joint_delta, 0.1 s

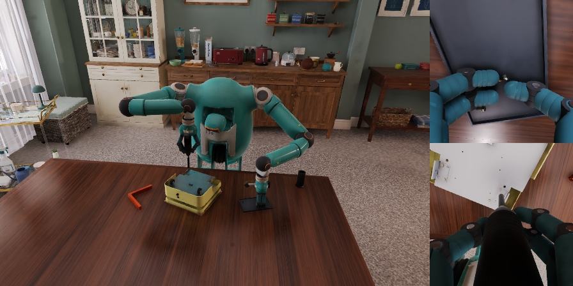R joints 84 58 -62 132 -84 96 -3, 308 -135 234, -1 -3 -100, 8 -100 3, 21, tips 0 -19 146, 12 21 146, -12 17 147. L joints 45 52 -52 103 61 -86 56, 407 234 2, 0 0 -100, -100 -5 0, 4, tips 0 11 129, 12 -11 131, -12 -10 131. Torso joints 486. Base. Camera 1551 108 922, -89 -8 -46, -9 100 1

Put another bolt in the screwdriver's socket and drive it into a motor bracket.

R501500501500501501500485t500531483i500472487m500481492 L500499499498499501499496t500495500i500505500m500505500 B500500500
